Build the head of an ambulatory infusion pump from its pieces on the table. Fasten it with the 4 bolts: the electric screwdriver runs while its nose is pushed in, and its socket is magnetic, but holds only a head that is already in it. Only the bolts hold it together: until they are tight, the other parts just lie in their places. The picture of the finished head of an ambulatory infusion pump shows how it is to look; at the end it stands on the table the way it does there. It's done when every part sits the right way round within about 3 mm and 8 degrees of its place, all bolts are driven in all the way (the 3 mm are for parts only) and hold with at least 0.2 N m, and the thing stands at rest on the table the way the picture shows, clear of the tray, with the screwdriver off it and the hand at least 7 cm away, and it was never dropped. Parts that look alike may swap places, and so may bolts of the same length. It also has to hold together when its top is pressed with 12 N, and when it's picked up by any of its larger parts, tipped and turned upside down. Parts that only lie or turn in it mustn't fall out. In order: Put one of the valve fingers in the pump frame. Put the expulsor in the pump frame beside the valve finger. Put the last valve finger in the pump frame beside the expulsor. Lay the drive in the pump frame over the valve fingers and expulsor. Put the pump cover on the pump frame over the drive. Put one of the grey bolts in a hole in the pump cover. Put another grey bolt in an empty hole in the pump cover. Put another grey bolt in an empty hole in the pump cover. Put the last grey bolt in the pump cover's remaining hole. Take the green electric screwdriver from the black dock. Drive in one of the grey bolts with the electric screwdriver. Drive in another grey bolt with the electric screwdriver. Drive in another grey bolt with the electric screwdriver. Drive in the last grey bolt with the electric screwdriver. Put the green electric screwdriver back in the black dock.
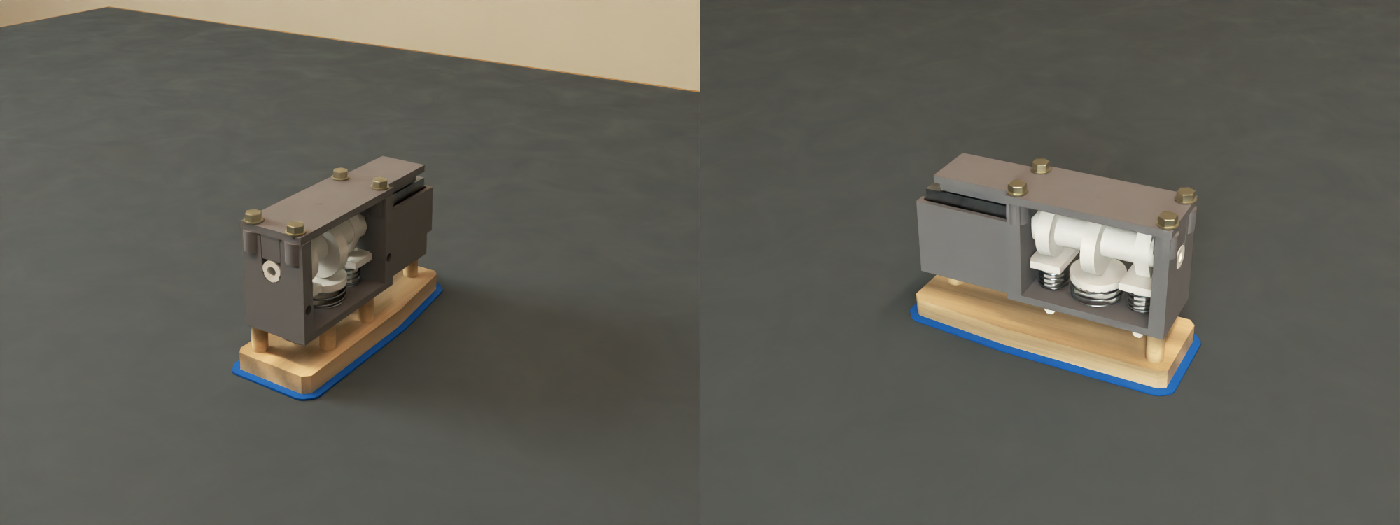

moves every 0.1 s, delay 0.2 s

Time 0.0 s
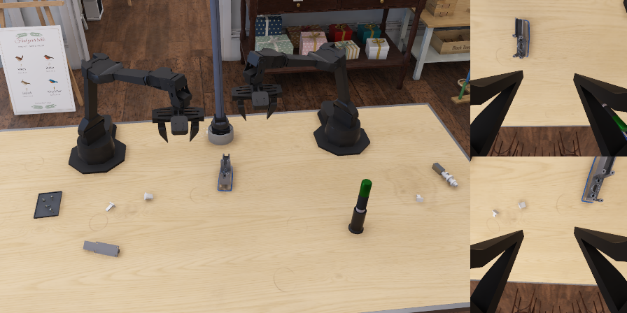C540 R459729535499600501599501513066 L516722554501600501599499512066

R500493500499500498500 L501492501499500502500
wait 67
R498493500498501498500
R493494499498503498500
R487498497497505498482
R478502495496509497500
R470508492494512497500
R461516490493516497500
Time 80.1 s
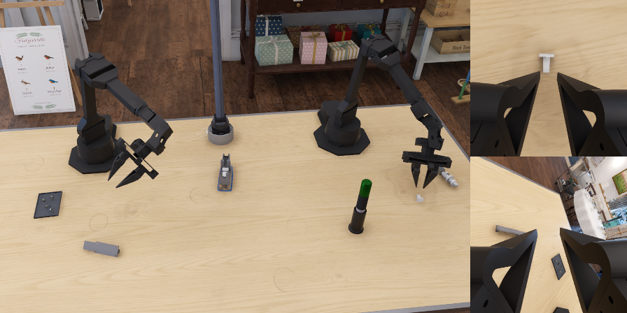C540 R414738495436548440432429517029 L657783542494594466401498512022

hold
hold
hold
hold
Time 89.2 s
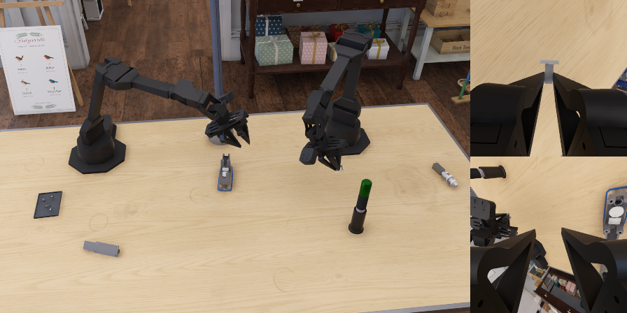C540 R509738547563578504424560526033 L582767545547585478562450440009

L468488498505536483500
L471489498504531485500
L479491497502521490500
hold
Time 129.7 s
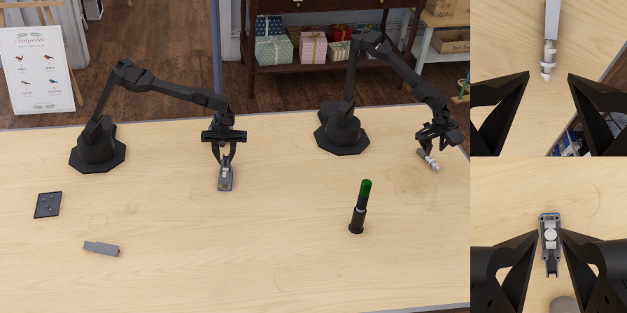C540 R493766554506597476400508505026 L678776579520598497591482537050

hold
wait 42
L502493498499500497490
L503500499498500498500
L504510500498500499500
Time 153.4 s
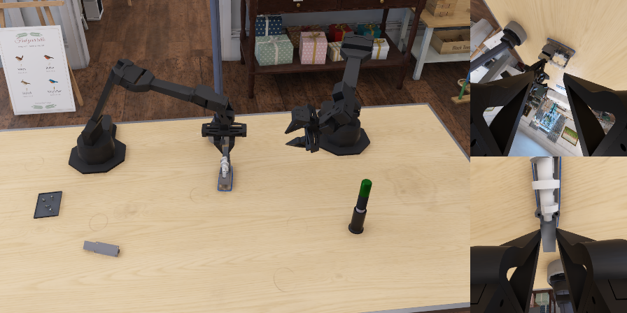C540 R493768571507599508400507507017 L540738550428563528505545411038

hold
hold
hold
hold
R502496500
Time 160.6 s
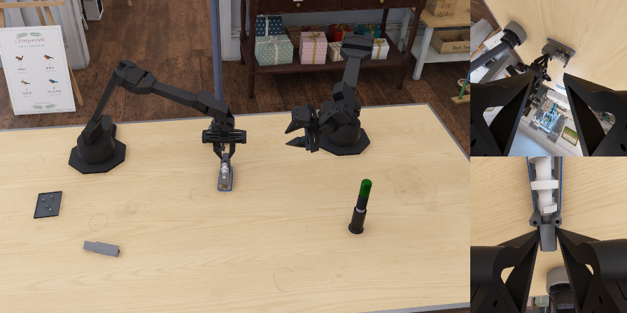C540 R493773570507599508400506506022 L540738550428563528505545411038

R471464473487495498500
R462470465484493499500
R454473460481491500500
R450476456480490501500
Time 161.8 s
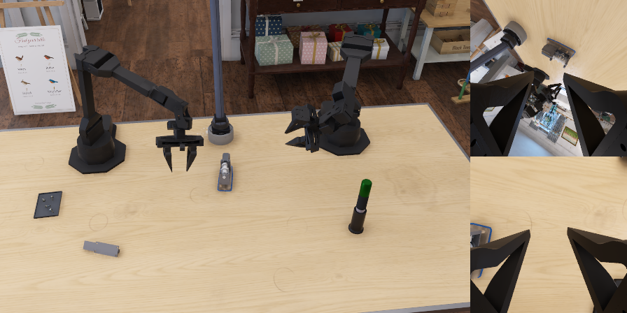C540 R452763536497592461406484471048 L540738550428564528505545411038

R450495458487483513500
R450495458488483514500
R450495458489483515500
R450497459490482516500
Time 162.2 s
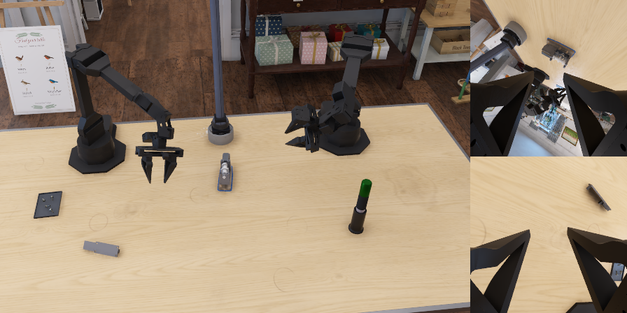C540 R435764523491585448417465457048 L540738550428564528505545411038

R450498459491482517500
R451502460493482518500
R451508460495482519500
R451511461497482519500
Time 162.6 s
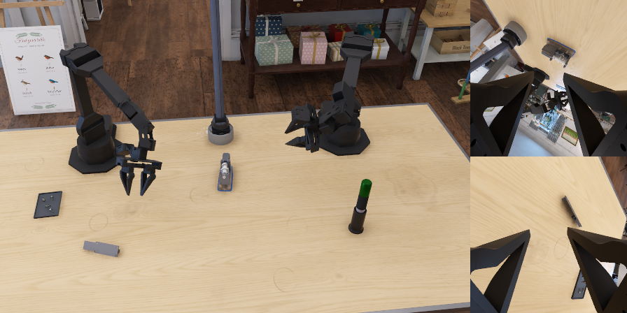C540 R419766510485578439437445445048 L540738550428564528505545411038

R452514463498481519500
R455516467500482517500
R461514472501484515500
R469511478502487512500
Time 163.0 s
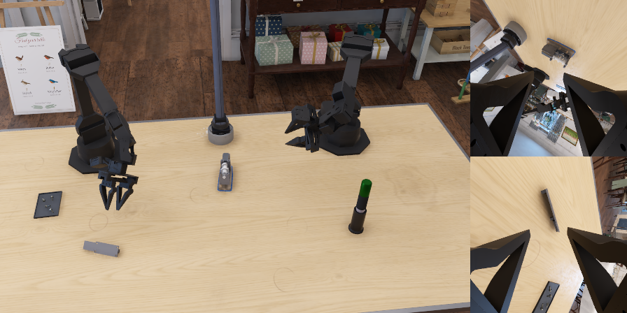C540 R404770498482573434462433436048 L540738550428564528505545411038

R478508485501490509500
R486505490501493506500
hold
hold
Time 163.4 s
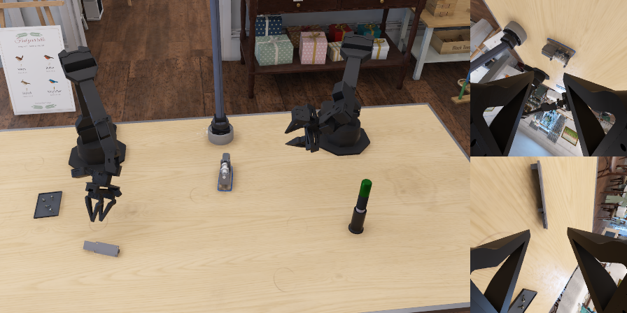C540 R395774492481572433477431431048 L540738550428564528505545411038

hold
hold
hold
hold
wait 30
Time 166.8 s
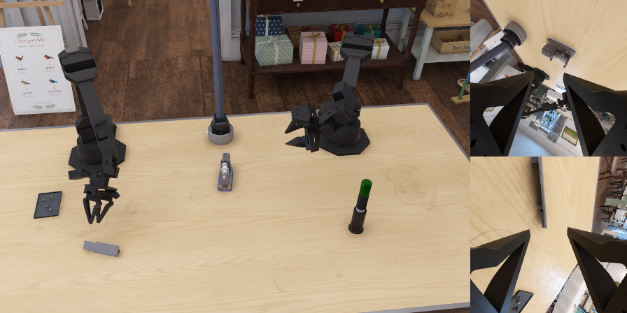C540 R394774492481572434479431431048 L540738550428564528505545411038

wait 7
R499501497
R498504496499500500473
R496508494
R496511493
R495512493
R496513494
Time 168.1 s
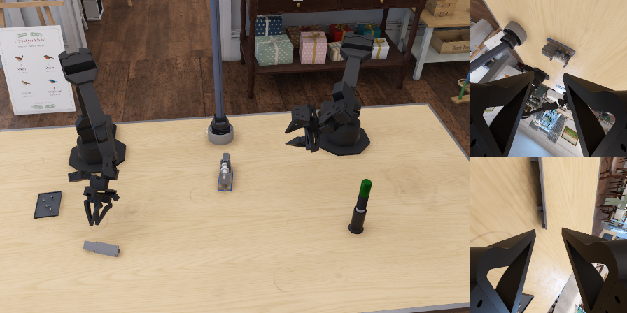C540 R394777491481572433479431431025 L540738550428564528505545411038

R496512495500499500500
R497510496
R498506497
hold
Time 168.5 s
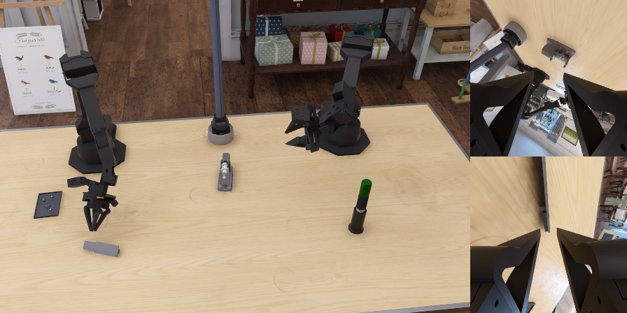C540 R393781489481572433479431431021 L540738550428564528505545411038

hold
hold
R499499499
hold
hold
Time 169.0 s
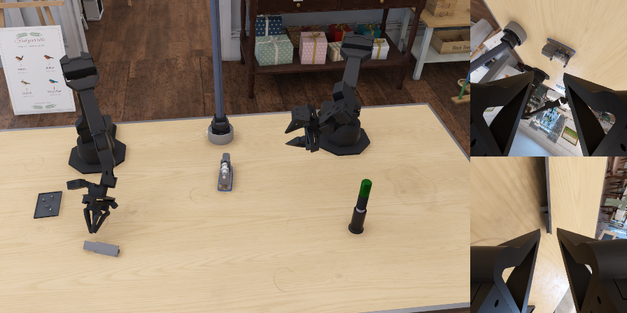C540 R392782489482572433479431431021 L540738550428564528505545411038

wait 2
R500500495
R500501490499500500500
R499504485
R499506481
R499507482
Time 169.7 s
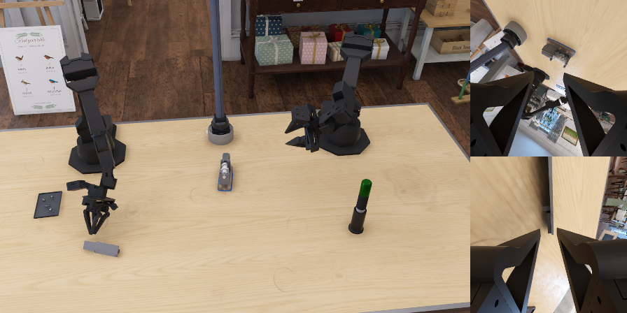C540 R392784488481573434479431430021 L540738550428564528505545411038

R499506484
R500502486
R500500489
hold
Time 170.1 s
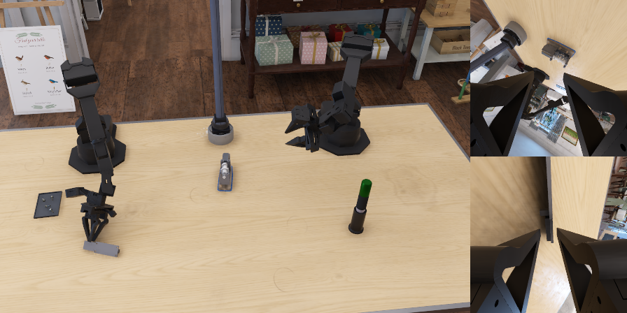C540 R391787484481573434479431430021 L540738550428564528505545411038

R501496493
hold
hold
hold
R501495494498500499479
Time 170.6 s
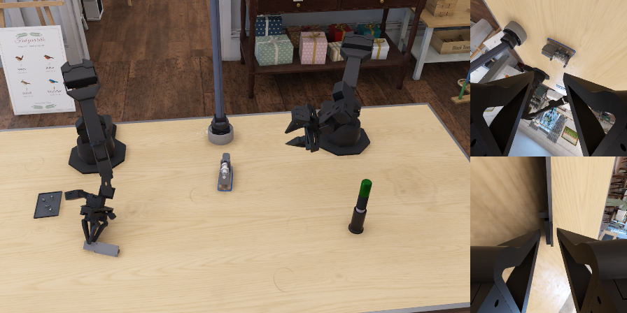C540 R391788483481573434479431430021 L540738550428564528505545411038

hold
hold
hold
hold
hold
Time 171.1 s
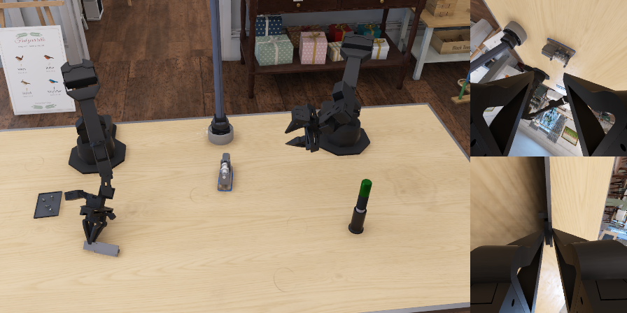C540 R391788483481572434479431431008 L540738550428564528505545411038

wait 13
R501492495 L497493500
R501486494497500499500 L492495497497500500500
R502480493 L484497494495500500508
R503473494496499500500 L474499491493500499500
R506466496495499501500 L463502488491501499500
R511462503495499503500 L452503486489501499500
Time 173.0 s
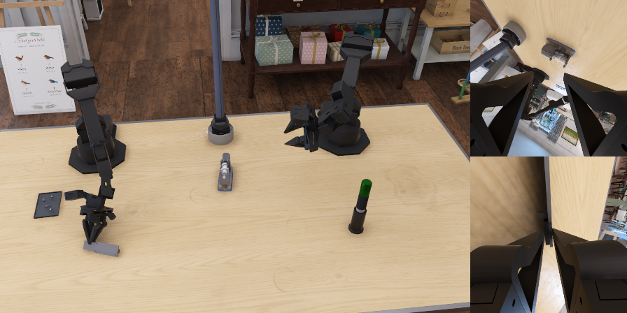C540 R391788483481573434480432430008 L537738550428565527505543410046

R519462512495497507500 L443504484487501500500
R528463522495496511500 L437504483486501501500
R534466531494494515500 L435503482485501501500
R538468538493493518500 L434503482485501502500
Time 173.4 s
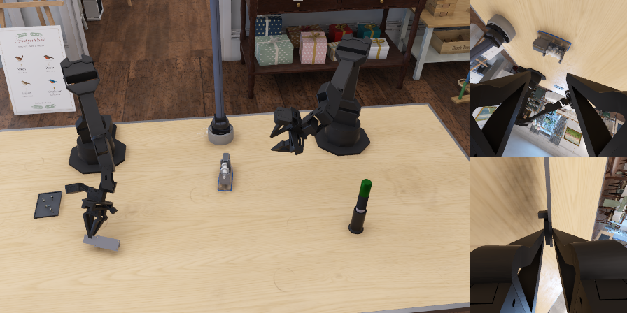C540 R394780486478570432486429431008 L523741546430569521505534406046

R540470541490492519500 L433503483485501503500
R540473542488492520500 L433503483485501504500
R541475543485491520500 L433502484486501505500
R541474542482490519500 L434501483486501505500
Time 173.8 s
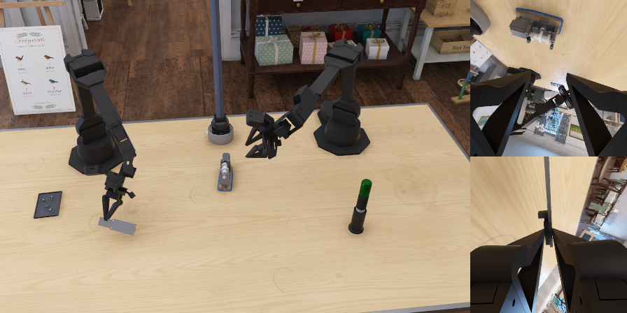C540 R406773498471561426506424435008 L503745540430571512503520402046

R543474542479488518500 L434501483486501506500
R544472541477487516500 L434500483485502507500
R545470541475487513500 L437499485486502508500
R545471542474486510500 L444497487488501508500
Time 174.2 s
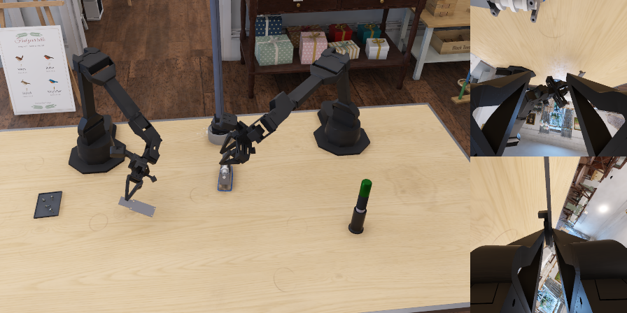C540 R420765512469539413528417452008 L482748535428569503501506400046

R543473541474486508500 L453495489490501507500
R539475538476486505500 L465493491492500506500
R533479532479488503500 L476491493494500505500
R526483524484491501500 L486490495
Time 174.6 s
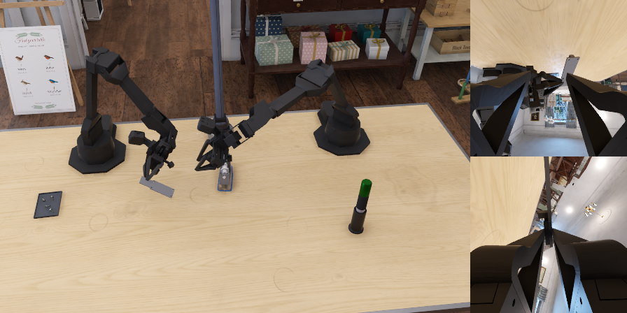C540 R432758524479515403542412477008 L467751532424565498499496400046

R519487517488494500500
hold
R507493505496498498500
hold
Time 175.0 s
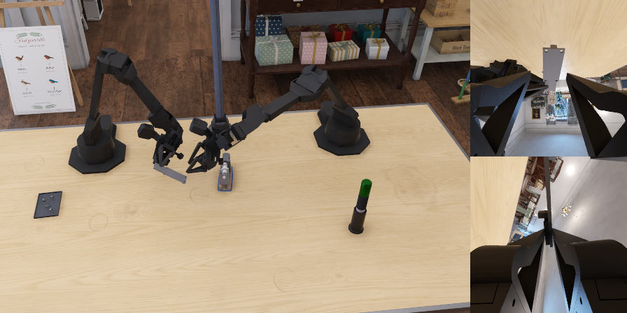C540 R441754533490494401547412500008 L462752530423564496499492400046

hold
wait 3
L497487499498500502500
hold
hold
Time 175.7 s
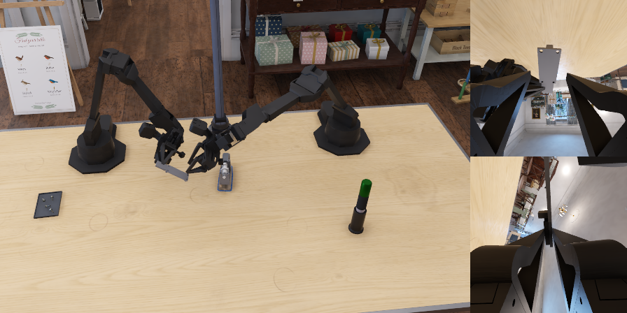C540 R441753534491493401546411502008 L462752530423564495499492400046

hold
L497489500
L495490500
L493492500
L490496500499499503500
L487500500
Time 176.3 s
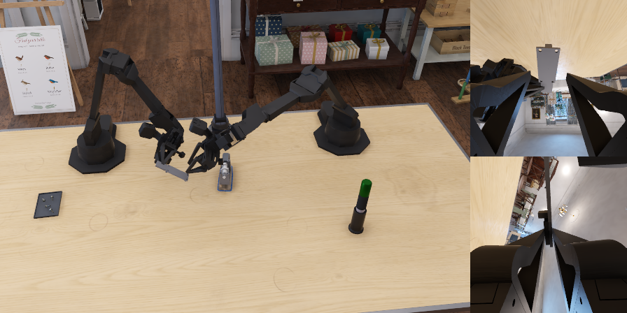C540 R441753534491493401546411502008 L461752530423564495499491400046

L484502499
L483502499499499503500
L485500499
L487497499
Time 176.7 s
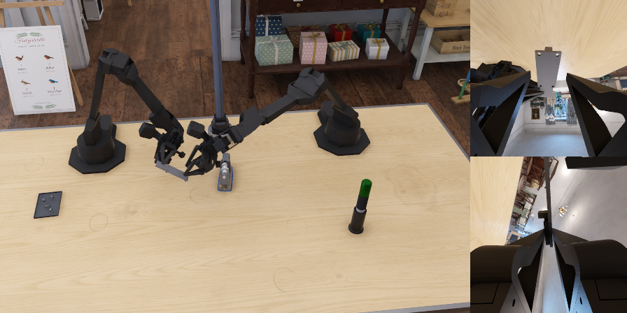C540 R441753534491493401546411502008 L458756530423563495500492400046

L489494499
L491492499
hold
L495489499
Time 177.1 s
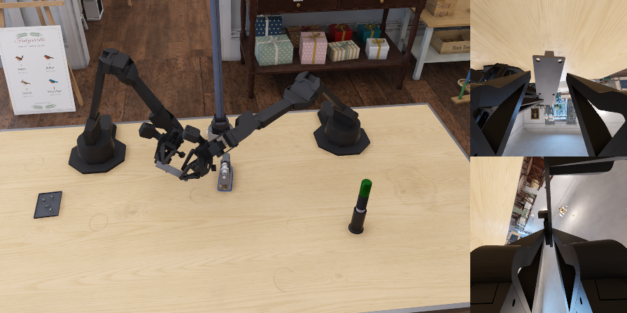C540 R441753534491493401546411502008 L455759530423563495501492400046

hold
hold
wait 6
L497488499499500503460
L497488499499500503460
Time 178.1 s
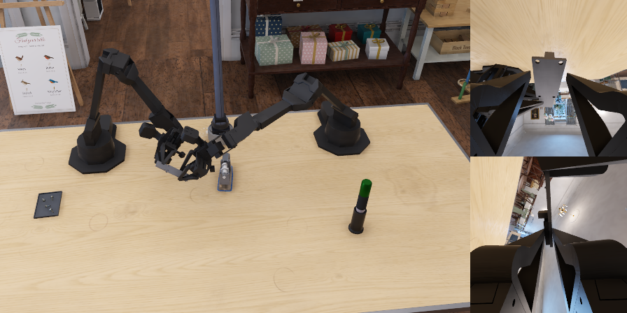C540 R441753534491493401546411502008 L455759530423563495501492400046

L497488499499500503460
L497488499499500502466
hold
hold
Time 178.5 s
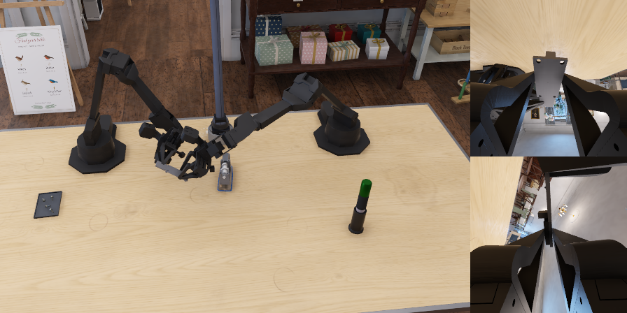C540 R441753534491493401546411502008 L455759530423563495500492400033

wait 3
R504495501499499499515
R504495501499499499511
hold
hold
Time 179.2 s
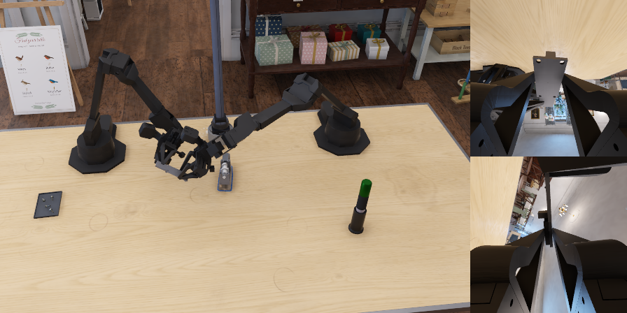C540 R441753534491493401546411502019 L455759530423563495500492400033

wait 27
R502496502
R503497505
R503497510
R503497517
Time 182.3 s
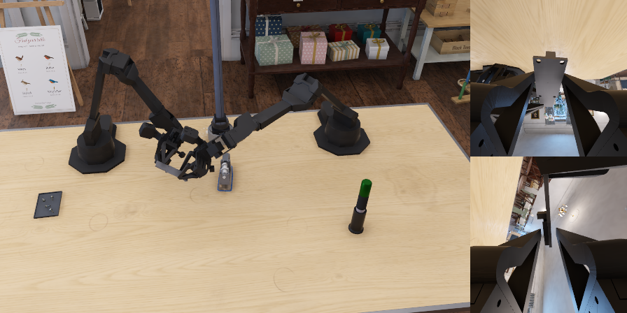C540 R441753534491493401546411502019 L454759530423563495500492400033

R501496523500502497500
R497492527501504495500
R492489527502507492500 L499487499498500502500
R487485524503510490500 L501486499497502501500
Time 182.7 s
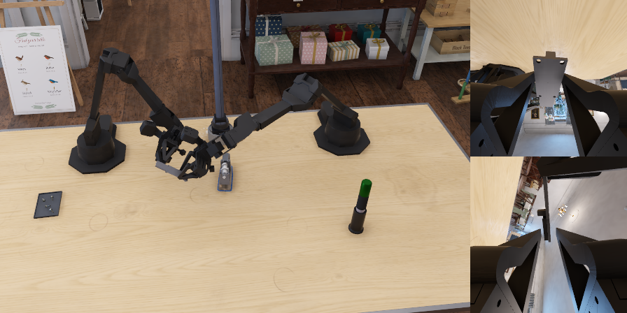C540 R442753538491493401546411502019 L454759530423563495500492400033

R481482520505514488500 L503481501495505500500
R476480516506518486500 L507472503492509500500
R473479514508520486500 L510466505490513499500
R471479511509521485500 L513465506488516498500
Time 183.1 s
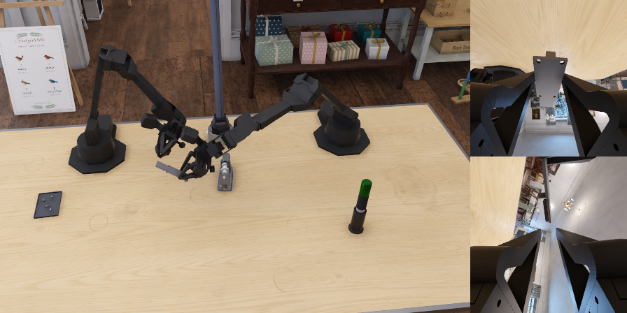C540 R437751546479498402539408493019 L455760531424565496497491400033

R471481508510521485500 L515464507487518497500
R471483503510521485500 L516466509487520496500
R472486497510521484500 L517469510487521495500
R474489492509520484500 L518470511487521495500
